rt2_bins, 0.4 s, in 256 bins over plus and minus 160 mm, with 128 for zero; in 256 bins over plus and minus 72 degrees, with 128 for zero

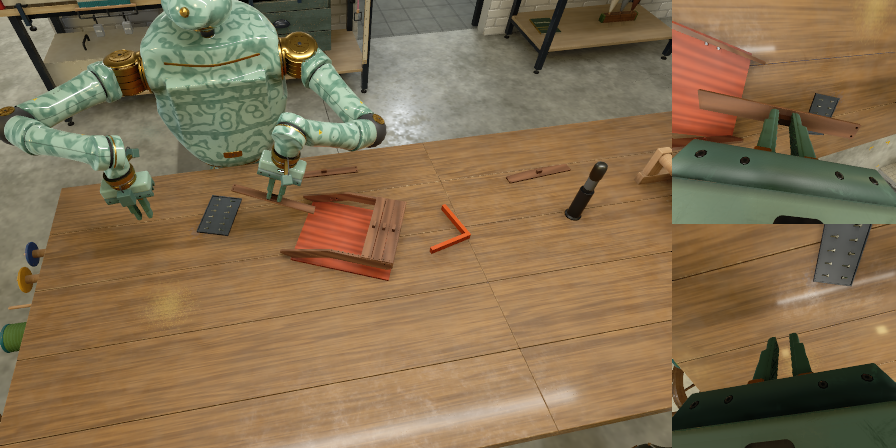R 470 -226 165, 1 9 -100, 0 100 9, 17. L 484 112 180, 0 -28 -96, -30 -92 27, 17. Base. Camera 1341 106 1068, -63 12 -77, 19 98 0

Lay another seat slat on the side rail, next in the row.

0 128 126 126 122 128 128 216 144 194 122 140 137 179 255 128 128 128
